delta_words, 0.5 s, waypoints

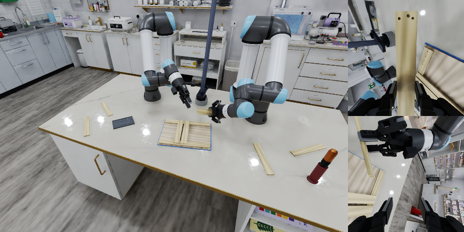R 67 550 854, 41 52 -75, 8 -84 -53, 54. L 212 647 891, -41 55 72, -5 78 -62, 36. Camera 805, -2 60 80, 100 3 0

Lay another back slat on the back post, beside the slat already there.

R right 2 up 27 near 7 tipnear 5 cw 4 tipright 14 L left 57 up 42 near 82 tipaway 37 ccw 7 tipright 5 close 4
